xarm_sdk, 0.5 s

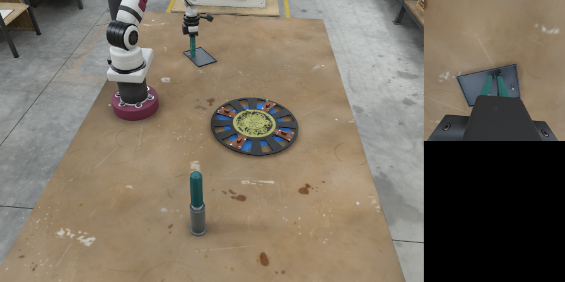R 163 386 782, 0 -1 -100, -32 95 -1, 11. Camera 385 -996 1563, -7 72 -69, 100 10 0
arm.set_servo_cartesian([163.5, 386.1, 782.0, -179.7, -0.1, -161.6])
arm.set_gripper_position(121)

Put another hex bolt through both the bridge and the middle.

arm.set_servo_cartesian([164.2, 386.0, 774.0, -179.7, -0.1, -161.7])
arm.set_gripper_position(3)
